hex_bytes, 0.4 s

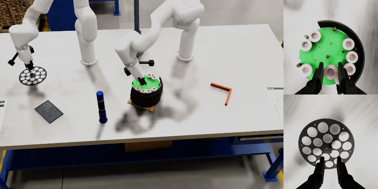R -681 1256 1324, 0 100 0, -74 0 68, 26. L 20 1174 1136, 39 92 5, 21 -3 -98, 31. Camera 1337, 1 75 66, 100 -2 0

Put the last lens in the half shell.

800800800800800800B3E7C37FA879800800800D53
